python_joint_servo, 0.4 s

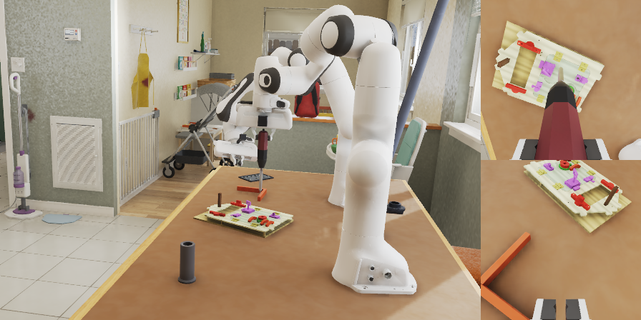R joints -4 26 -13 120 46 82 14, 528 -371 132, -28 77 -57, 89 43 15, 8. L joints 8 0 44 123 0 57 -38, 391 -66 305, 0 -1 -100, -100 0 0, 34. Camera 208 1623 590, 15 -96 -22, -99 -16 4
right.servo_j([-0.074, 0.450, -0.232, 2.096, 0.811, 1.430, 0.252])
right.gripper.move(0.008)
left.servo_j([0.145, 0.003, 0.764, 2.139, 0.001, 0.998, -0.661])
left.gripper.move(0.034)

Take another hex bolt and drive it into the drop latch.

right.servo_j([-0.058, 0.377, -0.323, 2.159, 0.604, 1.147, 0.138])
right.gripper.move(0.018)
left.servo_j([0.176, -0.186, 0.748, 2.361, 0.158, 0.928, -0.749])
left.gripper.move(0.000)
